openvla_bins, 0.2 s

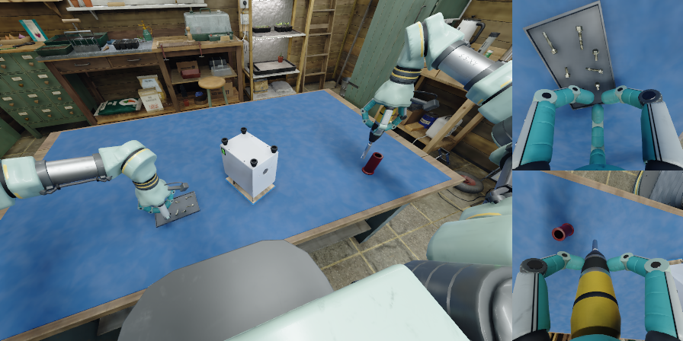R 384 -130 573, 0 72 69, -100 4 -4, 31, tips 0 -28 134, 20 10 133, -17 8 131. L -313 138 604, -7 69 72, 65 57 -49, 14, tips 0 15 133, 13 -7 133, -13 -7 133. Base. Head -19 47. Camera 568, 0 -68 -73

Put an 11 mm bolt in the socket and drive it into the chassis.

128 128 128 128 128 128 29 128 128 128 128 127 127 128 128 128 127 136 135 128 124 124 25 128 128 128 128 128 128 128 128 128 128 128 128 128 128
